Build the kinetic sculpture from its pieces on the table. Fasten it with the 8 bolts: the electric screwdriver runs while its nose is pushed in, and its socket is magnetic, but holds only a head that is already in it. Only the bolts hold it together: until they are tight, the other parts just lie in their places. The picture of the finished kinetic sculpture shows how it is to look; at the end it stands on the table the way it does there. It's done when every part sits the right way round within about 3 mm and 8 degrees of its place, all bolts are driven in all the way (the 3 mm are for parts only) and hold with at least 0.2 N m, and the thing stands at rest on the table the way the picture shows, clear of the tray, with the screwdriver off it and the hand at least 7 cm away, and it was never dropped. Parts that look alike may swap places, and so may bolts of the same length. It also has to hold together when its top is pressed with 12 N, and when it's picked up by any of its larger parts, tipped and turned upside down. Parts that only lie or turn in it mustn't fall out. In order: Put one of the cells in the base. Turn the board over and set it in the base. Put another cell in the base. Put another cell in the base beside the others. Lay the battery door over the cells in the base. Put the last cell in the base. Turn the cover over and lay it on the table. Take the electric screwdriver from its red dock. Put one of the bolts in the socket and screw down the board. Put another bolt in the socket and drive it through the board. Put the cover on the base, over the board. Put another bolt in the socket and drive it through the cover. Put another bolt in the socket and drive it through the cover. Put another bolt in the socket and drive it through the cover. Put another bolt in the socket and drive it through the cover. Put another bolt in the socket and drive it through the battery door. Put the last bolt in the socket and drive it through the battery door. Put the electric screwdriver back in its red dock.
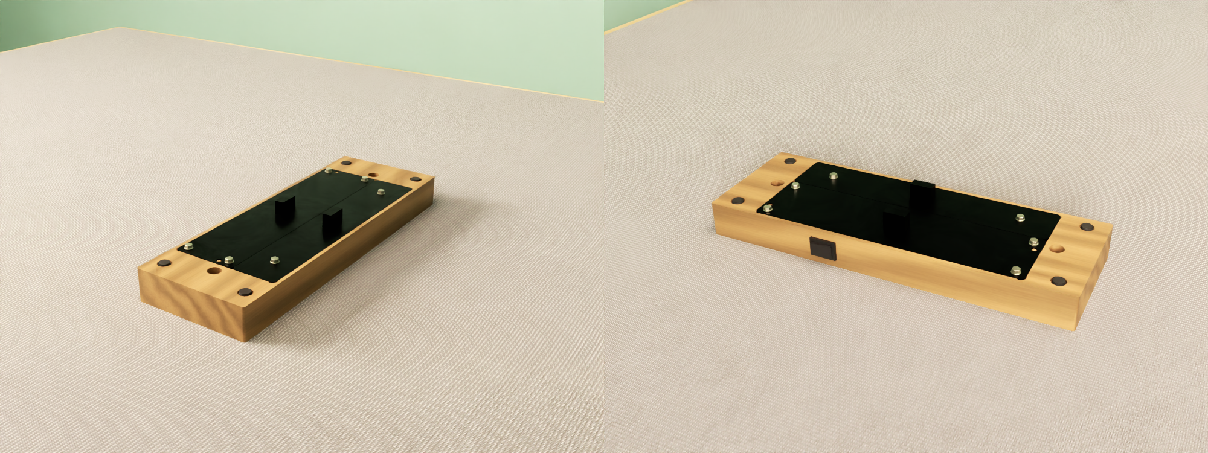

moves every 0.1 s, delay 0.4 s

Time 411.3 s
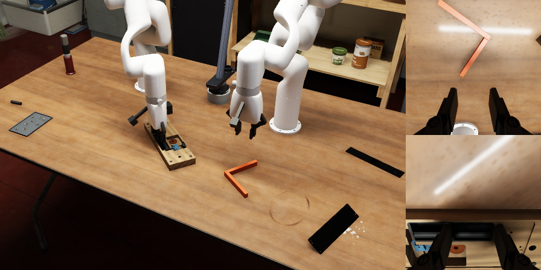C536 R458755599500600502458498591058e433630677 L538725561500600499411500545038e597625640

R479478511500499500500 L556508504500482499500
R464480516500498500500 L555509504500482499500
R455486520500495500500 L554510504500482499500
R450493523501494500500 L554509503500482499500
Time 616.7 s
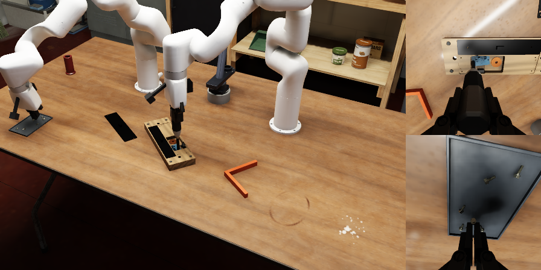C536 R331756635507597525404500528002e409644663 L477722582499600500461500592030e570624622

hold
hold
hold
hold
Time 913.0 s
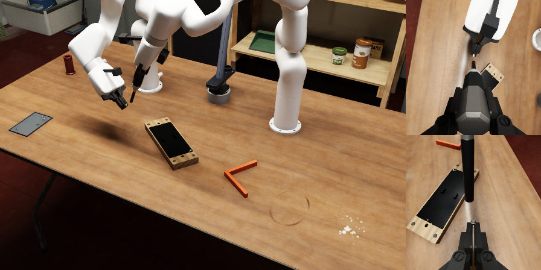C536 R428723603559564452437500422002e441623703 L448683587463589527536486592030e565625621

hold
hold
hold
hold
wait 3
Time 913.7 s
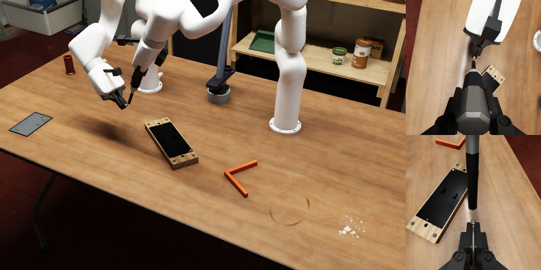C536 R427724603559565452437499422002e441623703 L447684587463589527535486593030e564625621

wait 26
L500500500
L498501501
L495502503
L494502504
L494501503
L496501501
R500499500 L498502501
L499502501
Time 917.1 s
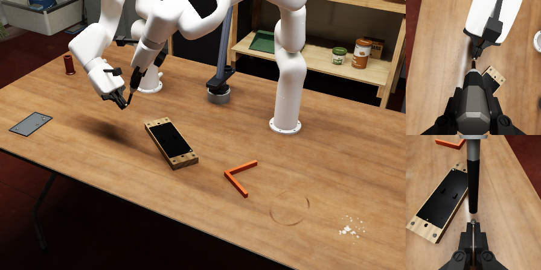C536 R427724603559565452437499422002e441623703 L446685588463589528535486593030e563626621

hold
L499501501
hold
L500501501503494499500
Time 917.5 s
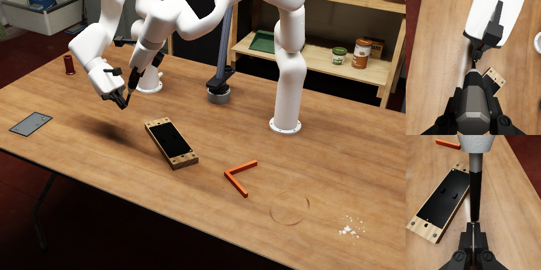C536 R427723603559565452437499422002e441623703 L444686589463589527535486593030e562626621

L501500501505487497500
L501500501506484495500
L499500501506483495500
L499500501506483495500
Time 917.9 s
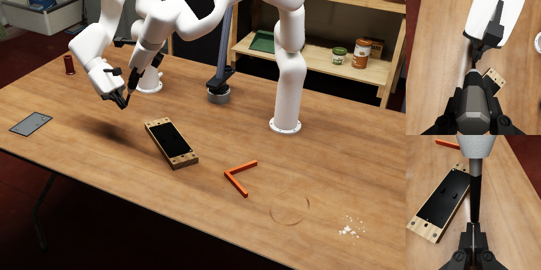C536 R427723603559565452437499422002e441623703 L444687589463589527534486593030e562626621

L500500501506483495500
L500500502507483496500
L500500502507483496500
L500500502506483495500
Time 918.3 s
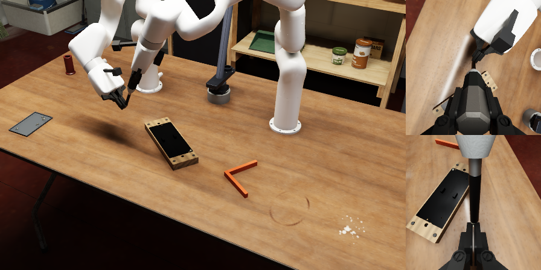C536 R427723603559565452437500422002e441623703 L444687589463589526510476597030e562626621

L500500502506483495500
L500500502507483495500
L499500501507483495500
L499500501506484495500
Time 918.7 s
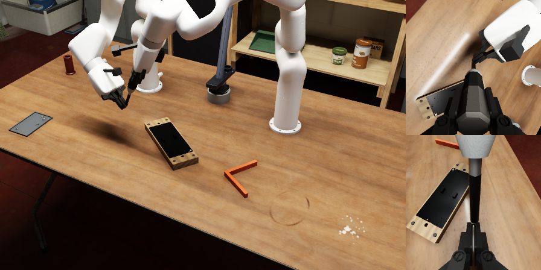C536 R427723603559565452437500422002e441623703 L444687590462589525484467593030e563626622

L499500501506484496500
L500500501506483496500
L499500501506483495500
L499500500504489497500
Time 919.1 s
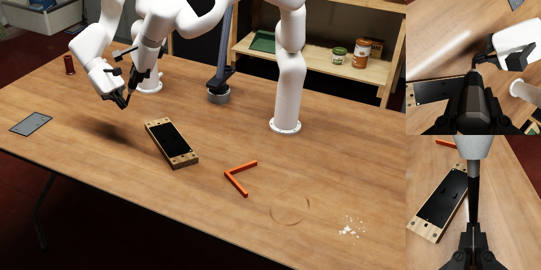C536 R427723603559565452437499422002e441623703 L444686590464590523458462582030e563626622

hold
hold
L500500500
hold
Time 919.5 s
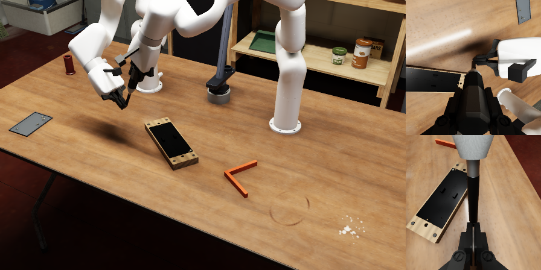C536 R427723603559565452437499422002e441623703 L444686590464591522438459567030e563626622

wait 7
L500500500500499500500
hold
hold
hold
hold
hold
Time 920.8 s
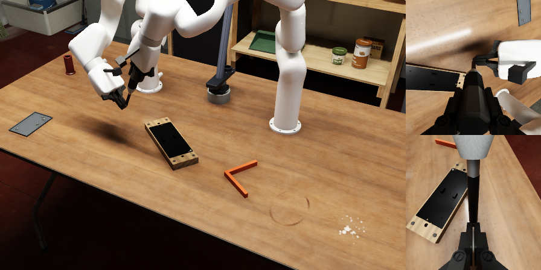C536 R427723603559565452437499422002e441623703 L444686590464591522437459565030e563626622

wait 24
L500499500502494499500
L500499500505488497500
L500499500506484496500
L500499501506483495500
L500499501506483495500
L499499500506483495500
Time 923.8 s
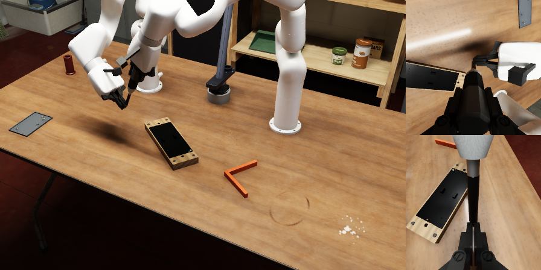C536 R427723603559565452437499422002e441623703 L444686590464591522432458560030e563626622

L499499500506483495500
L499499500506483495500e494501504
L499498500506483495500
L499498500506483495500
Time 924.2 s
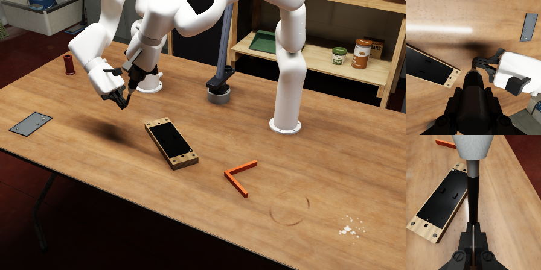C536 R427723603559565452437499422002e441623703 L444686590465591521417459537030e563626622

L499498499506483495500
L499498499506483495500
L499498499506483495500
L499498499506483495500
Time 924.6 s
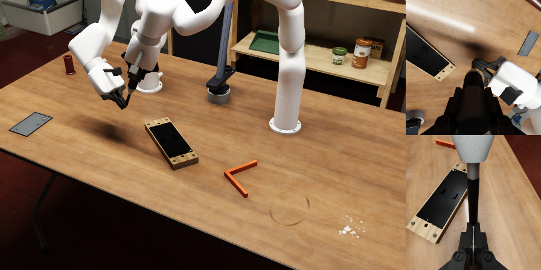C536 R427723603559565452437499422002e441623703 L444686591467592521408464512030e561626623

L500498499506483495500
L500498500506484496500
L500498500504489497500
L500498500502495499500
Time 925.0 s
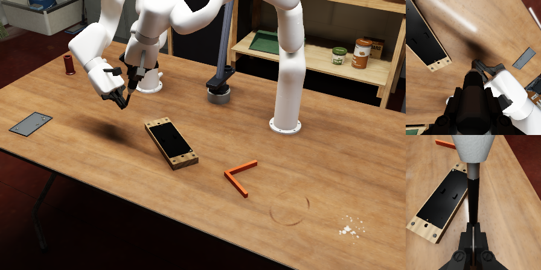C536 R427723603559565452437499422002e441623703 L443686591468592521405471485030e559627624

hold
L501498500
hold
hold
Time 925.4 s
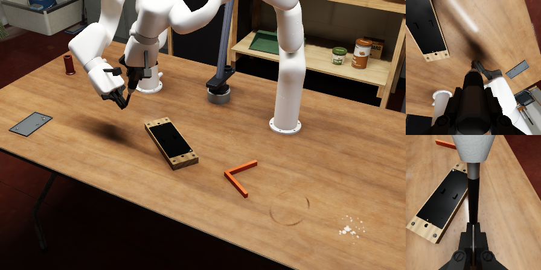C536 R427723603559565452437499422002e441623703 L443686591470593522409478465030e558627624

hold
hold
hold
hold
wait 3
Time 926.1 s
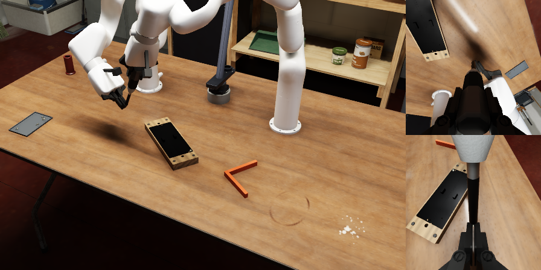C536 R427723603559564452437499422002e441623703 L443686591469593521409478465030e559627624

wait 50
L500500500
R500502500500500500514
R500501500500500500503 L500501500
R498498501 L501496500
R494493503 L504489498
R482493507502501500495 L509489502498505500500
R468496511505504500500 L514498511493514501500
R455502515511510500500 L514509520490523501500
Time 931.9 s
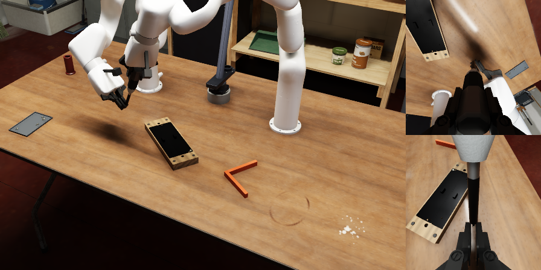C536 R427723603559564452437500422012e441623703 L443686591469593522409478465030e558627624

R451507516518516500500 L511513522488530502500
R451512515522521500500 L510515518487532501500
R449512511522524501500 L509516518488532500500
R446514510522525502500 L508516519488533500500
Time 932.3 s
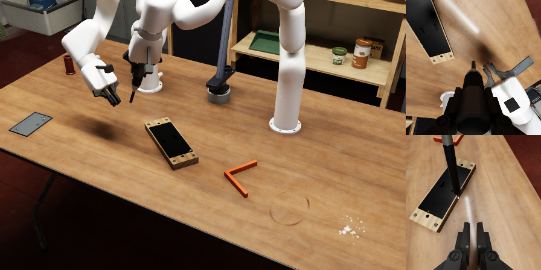C536 R418722607557567452434503425011e441623704 L447685593471594520405475479030e562626623

R447516511521526502500 L508516518489533499500
R445517511520528503500 L507516517489533499500
R446516509518529504500 L506516517490533499500
R448515507516528506500 L507516516491533498500
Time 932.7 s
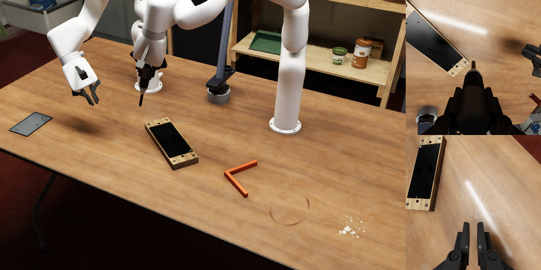C536 R396726613543580459414522453010e437623701 L451691601478596514407475528030e567625624

R446517509515530507500 L507515517491534497500
R447518508513531507500 L508516518492534497500
R450518507511531507500 L509518516493533496500
R450519508510531509500 L508520513494530497500
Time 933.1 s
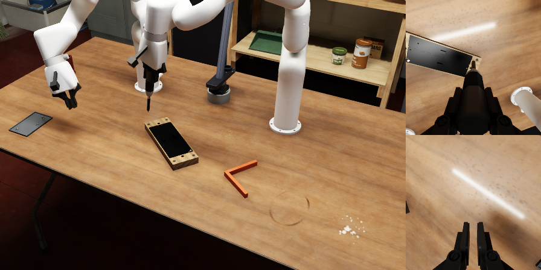C536 R373733617526592469404527498010e428624697 L454698608485598508432484571030e568624625

R452522510508531509500 L506523513495523497500
R455525510506528509500e475513486 L504523510497515498500
R459528510504521507500 L502519505
R469526506502512505500 L501512500
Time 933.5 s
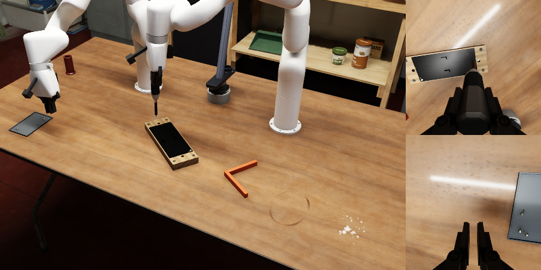C536 R351741621506598480412514545010e418627693 L458706615492600502474496597030e567624626

R485522503501505503500
R496514500
hold
R500502500
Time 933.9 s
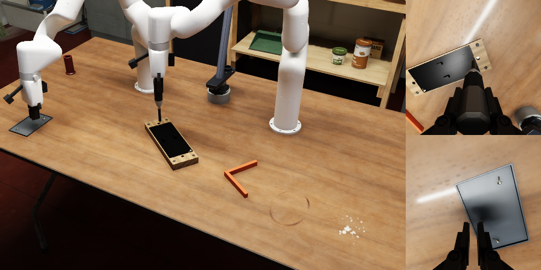C536 R332751626490599489433501574010e407632687 L459715619495600500492500600030e566625627

hold
hold
hold
hold
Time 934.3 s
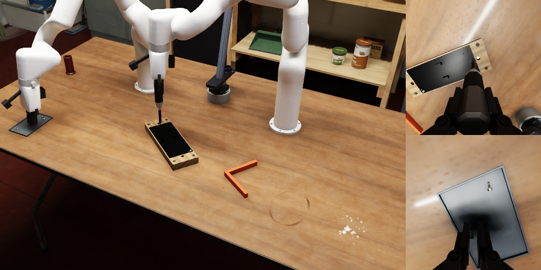C536 R330756627488599490434500575010e403636684 L459715619494600500492500600030e565625627

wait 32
L500500500
L500501500
hold
L500501500
L500501500
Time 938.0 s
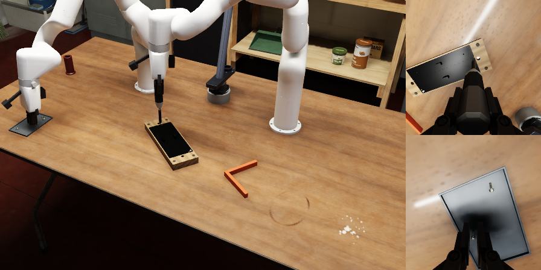C536 R330756626488599490434500575010e403635684 L459715619494600500492500600030e565625627

L500501500
hold
L499500499
hold
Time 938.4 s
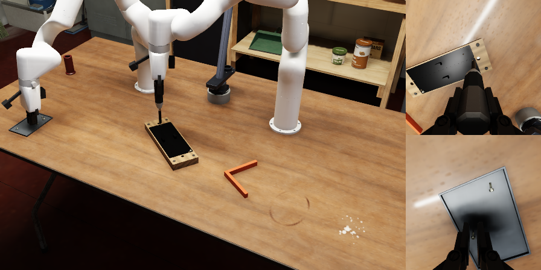C536 R330756626488599490434500575010e403635684 L459716619494600500492500600030e565625627

L500501499
hold
hold
hold
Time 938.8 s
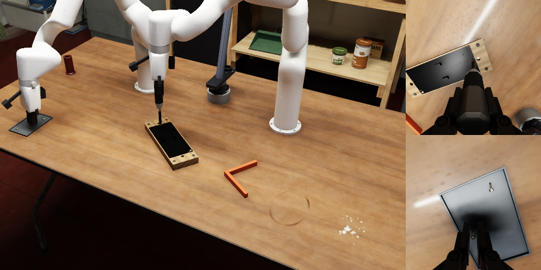C536 R330756626488599490434500575010e403635684 L459717618494600500492500600030e565625627

hold
hold
hold
hold
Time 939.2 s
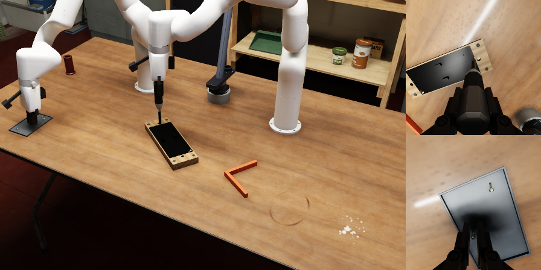C536 R330756626488599490434500575010e403635684 L459717618494600500492500600030e565625627

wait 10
L501501499
L501500499
L501500498
hold
hold
L500499500
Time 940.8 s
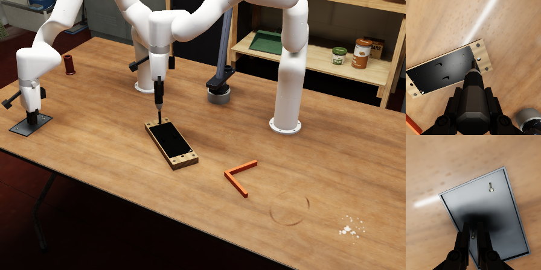C536 R330756626488599490434500575010e403635684 L459717618494600500492500600030e565625627

L499500501
hold
hold
hold
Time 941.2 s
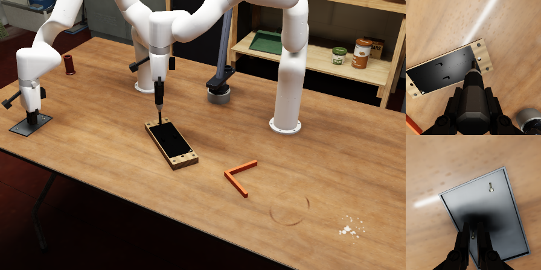C536 R330756626488599490434500575010e403635684 L459717618494600500492499600030e565625627

hold
hold
hold
hold
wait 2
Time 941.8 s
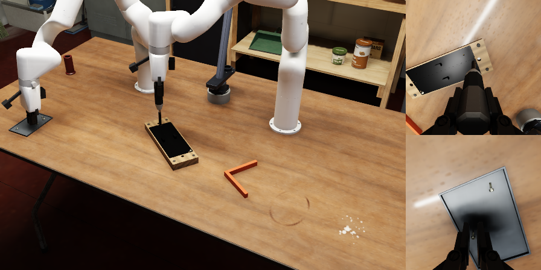C536 R330756626488599490434500575010e403635684 L459717618494600500492500600030e565625627

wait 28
R500501500
R500505500 L499500501
R500508500 L500500501
R500507500 L500501501
R499504500 L501501500
L502502500
R500502500 L503503500
R500501500 L502504500
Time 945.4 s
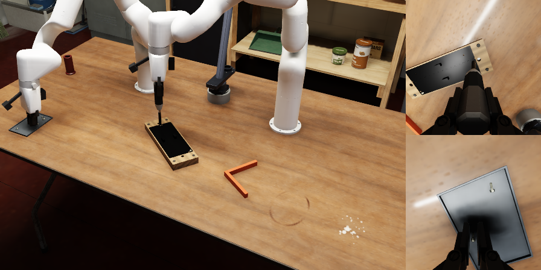C536 R330758626488599490434500575010e402636684 L459718618495600500492500600030e564625628

R501502500 L502506501
L502507501
hold
hold
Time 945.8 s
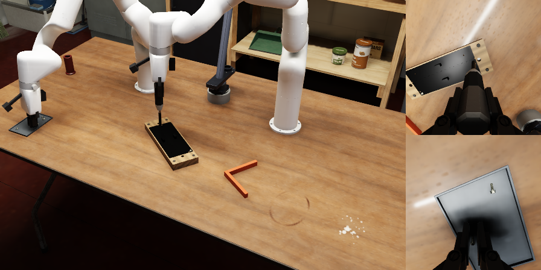C536 R330759626488599490434500575010e402637683 L459718618494600500492500600030e565625627

R500502500500500500495
R500502500500500500495 L502506501
R500502500500500500495 L503506501
R500501501500500500494
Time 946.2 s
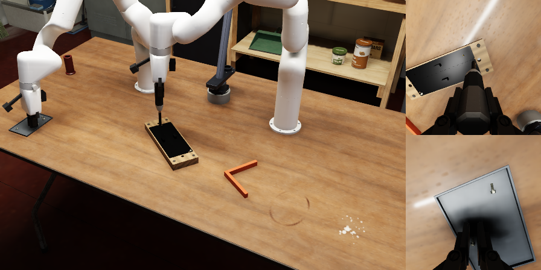C536 R330760626488599490434500575010e402637683 L459719618493600499492500600030e565625627

R500498501
hold
R499501500
hold
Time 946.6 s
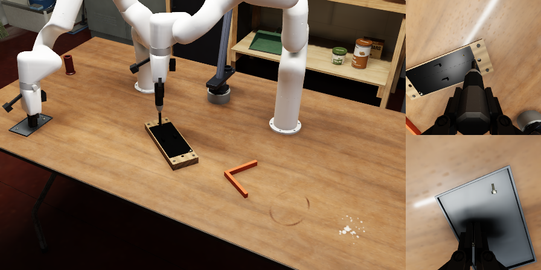C536 R330760626488599490434500575002e401637683 L459719618493600499492500600030e565625627

R500502500
hold
L502506500
hold
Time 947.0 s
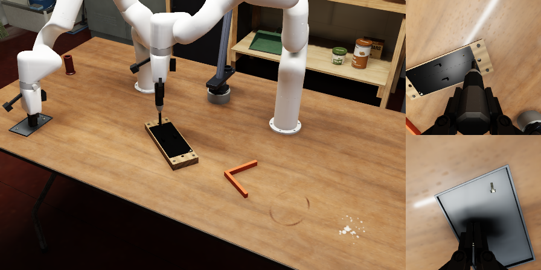C536 R330760627488599490434500575002e402637683 L460719618493600499492500600030e565625627

R500500500
R500498500 L503506500
R500496500
R500493500
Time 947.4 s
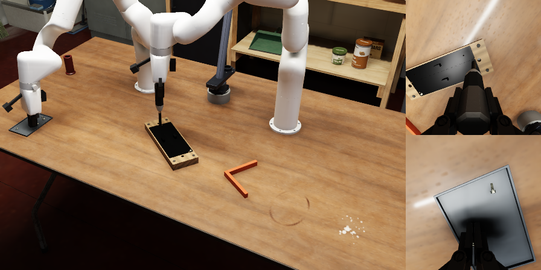C536 R330760627488599490434500575002e401637683 L460719618493600499492500600030e565625627

R500492500 L502506501
R500492499
R500494499
hold
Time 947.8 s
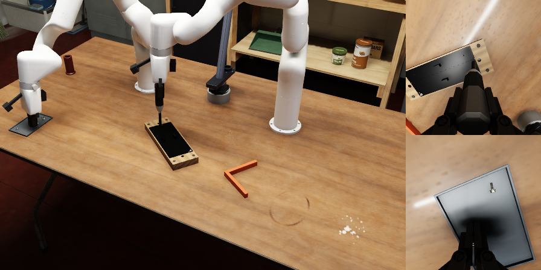C536 R330759627488599490434500575002e402637683 L460719618493600500492500600030e565625627

R500499500 L503506501
hold
L503506500
hold
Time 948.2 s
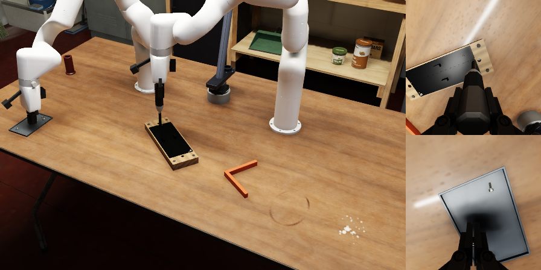C536 R330756626488599490434500575002e403635684 L460719618493600499492500600030e565625627

hold
L502506500
hold
hold
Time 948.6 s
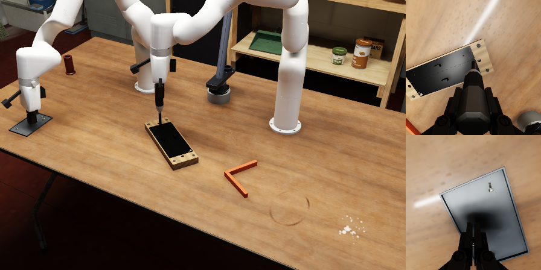C536 R330756626488599490434500575002e403635684 L460719618493600499492500600030e565625627

hold
L503506501
hold
hold
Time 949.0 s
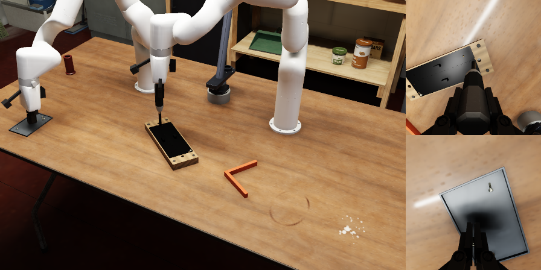C536 R330756626488599490434500575002e403635684 L459719618493600500492500600030e565625627

L502506500
L502507500
hold
L503507501
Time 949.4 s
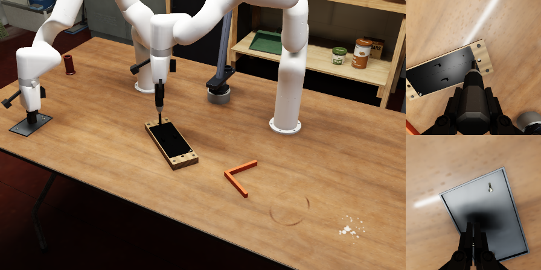C536 R330756626488599490434500575002e403635684 L460720618493600500491500600030e565625627

hold
hold
hold
hold
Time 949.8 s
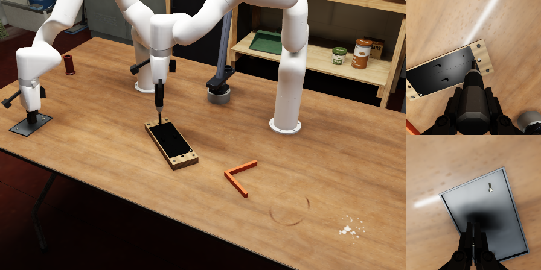C536 R330756626488599490434500575002e403635684 L459720618493600500492500600030e565625627

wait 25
L503505500
L501501500501499499500
L500498500501497499500
L499498500500496499500
L499498501500497499500
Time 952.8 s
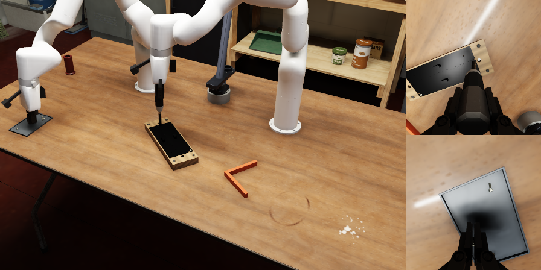C536 R330756626488599490434500575002e403635684 L459720618493600499492500600030e565625627

L498497500
L498496500
L498495500
L499493500
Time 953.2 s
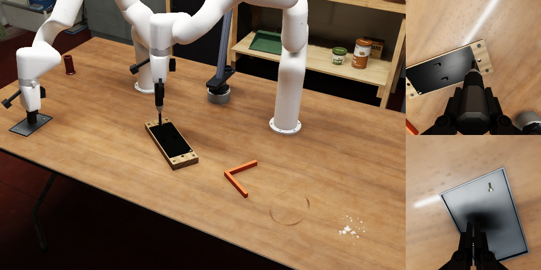C536 R330756626488599490434500575002e403635684 L459719618494600500489500599030e565625627

L500493500
L501496500500499500500
L500497501
hold
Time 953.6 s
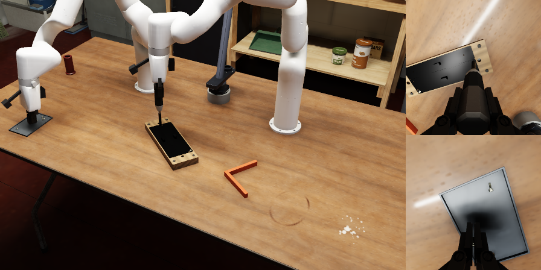C536 R330756626488599490434500575002e403635684 L459718618495600500488500599030e564625628

hold
hold
hold
hold
